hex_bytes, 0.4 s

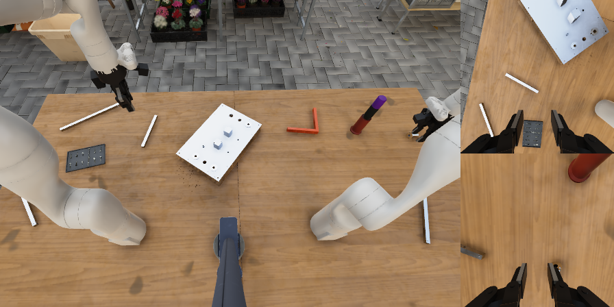R 730 717 488, -1 100 0, -5 0 100, 32. L -324 542 496, 0 100 0, 33 0 -94, 43. Camera 808, 0 87 49, 100 0 0

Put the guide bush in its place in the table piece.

5289578D67FF7F8774A077FF800800800800800805
